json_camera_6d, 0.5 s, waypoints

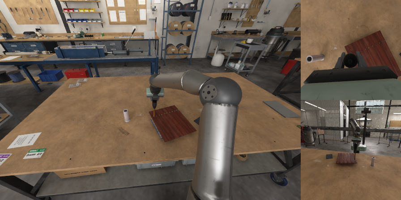R 31 -5 825, -1 46 89, 100 -1 1, 34. Base. Camera 1456, 0 -80 -60
{"arm": {"position": [0.031, -0.005, 0.825], "rotation": [-0.016, -0.888, 0.459, 1.000, -0.011, 0.012], "gripper": 0.034}, "base": [0.000, 0.000, 0.000]}

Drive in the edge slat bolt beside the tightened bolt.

{"arm": {"position": [0.031, 0.002, 0.829], "rotation": [-0.015, -0.888, 0.459, 1.000, -0.010, 0.012], "gripper": 0.001}, "base": [0.000, 0.000, 0.000]}
